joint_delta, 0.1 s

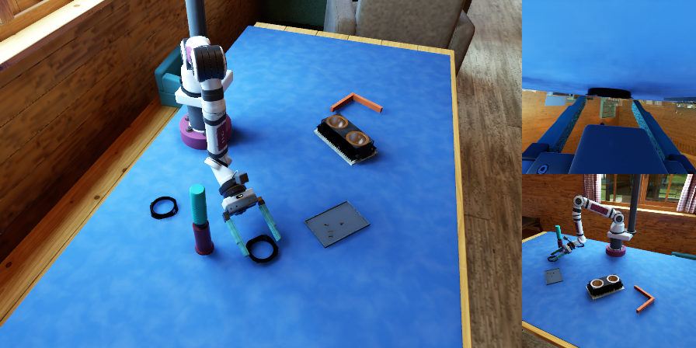R joints 57 62 124 140 85 -26, 318 -380 25, 69 -60 -41, 66 75 0, 80. Camera 486 -901 814, -22 67 -71, 95 31 0

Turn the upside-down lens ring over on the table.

R500506496499503498500
